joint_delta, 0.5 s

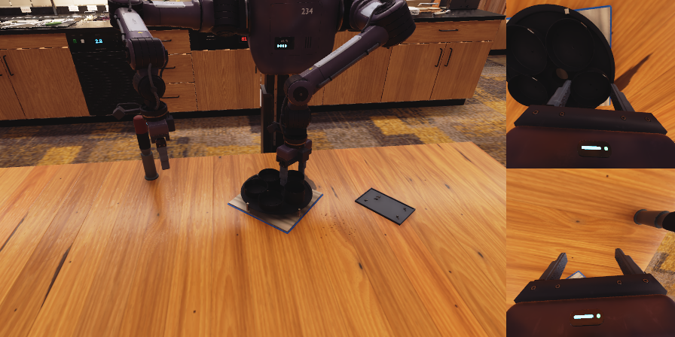R joints 119 75 -129 102 -79 5 9, 428 -424 933, 0 0 -100, -96 -27 0, 92. L joints 96 -1 -123 91 -57 5 -140, 409 -40 819, 0 0 -100, -62 79 0, 72. Torso joints 738. Base. Camera 1250 -229 1420, -83 6 -55, 8 100 -1

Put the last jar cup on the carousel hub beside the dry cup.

R499497500497501502499500 L485494490485510494493490 B500500500
